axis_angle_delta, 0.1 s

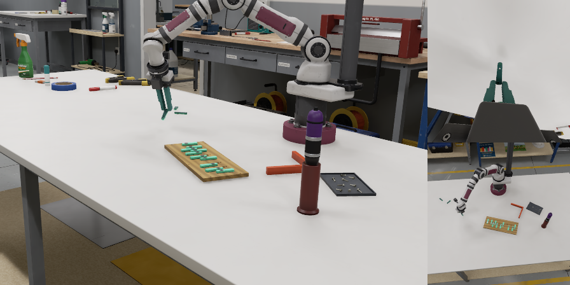R 292 -384 834, -37 -21 -90, 49 -87 1, 13. Camera 1346 1030 1213, -64 -71 -27, -75 66 2

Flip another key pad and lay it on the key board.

position: 0.1 0.5 0.1; rotation: -0.31 0.52 0.80 11.3; gripper: 1.0
